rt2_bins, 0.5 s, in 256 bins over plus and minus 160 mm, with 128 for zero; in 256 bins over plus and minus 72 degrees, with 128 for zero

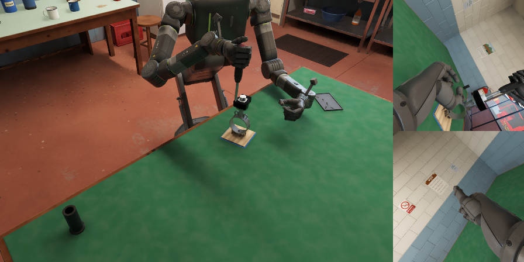R 599 -77 405, 58 81 8, 80 -59 11, 0, tips 65 95 80, 22 46 75, 5 42 72, -11 41 71, -29 49 74. L 609 58 149, -10 -97 23, -99 11 2, 4, tips 18 -33 106, 18 -60 108, 6 -44 74, -10 -40 66, -21 -39 59. Base. Camera 1429 -578 835, -73 24 -64, 31 95 0

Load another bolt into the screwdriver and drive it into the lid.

0 128 129 128 128 128 128 255 128 128 128 128 128 128 128 128 128 128 128 128 128 128 128 128 128 128 128 128 128 245 128 128 128 128 128 128 128 128 128 128 128 128 128 128 128 128 128 128
